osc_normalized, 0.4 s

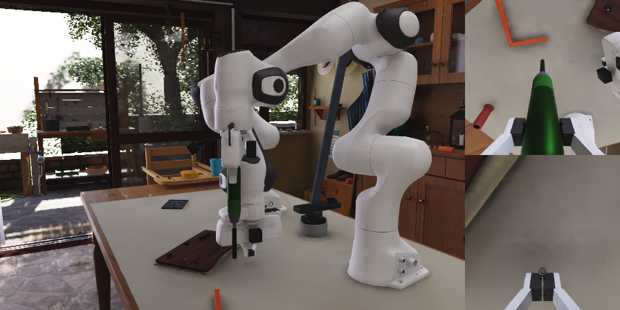R 337 143 40, 0 1 -100, -100 8 0, 2. L 470 317 311, 1 0 -100, -50 -86 0, 33. Camera 863 1145 487, -42 -90 -14, -90 43 -1

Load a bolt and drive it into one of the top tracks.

[0.049, -0.087, 0.238, 0.073, 0.171, -0.290, 0.99, 0.000, 0.000, 0.000, 0.000, 0.000, 0.000, 1.00]
